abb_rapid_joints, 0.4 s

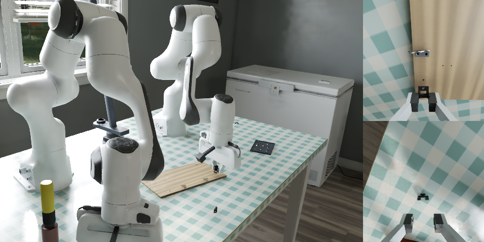R joints 9 30 -24 129 20 19 29, 580 -536 56, 6 -10 -99, -86 -51 0, 31. L joints 35 27 -1 133 1 20 105, 491 77 39, 1 0 -100, -96 29 -1, 15. Camera 1085 -1031 635, -55 78 -31, 81 59 5
T_ROB_R: MoveAbsJ [8.6,30.4,-23.7,129.2,20.0,19.4,28.9], vmax, fine, tool0;
T_ROB_R: g_MoveTo 31.0;
T_ROB_L: MoveAbsJ [34.6,27.0,-1.0,132.9,1.4,19.9,105.3], vmax, fine, tool0;
T_ROB_L: g_MoveTo 14.9;

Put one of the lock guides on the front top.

T_ROB_R: MoveAbsJ [8.7,30.3,-23.7,129.2,20.0,19.3,28.9], vmax, fine, tool0;
T_ROB_L: MoveAbsJ [34.6,28.0,-1.0,132.5,1.4,19.3,105.3], vmax, fine, tool0;
T_ROB_L: g_MoveTo 9.9;
